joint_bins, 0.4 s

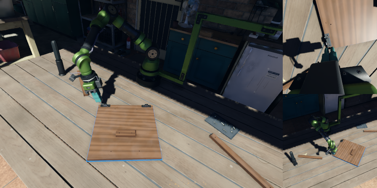R joints 55 50 61 100 -58 78 -130, 396 -60 63, -14 18 -97, 82 58 -1, 6. Camera 792 431 593, -67 -40 -62, -57 82 8

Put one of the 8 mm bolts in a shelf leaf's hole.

128 129 127 129 128 126 129 0
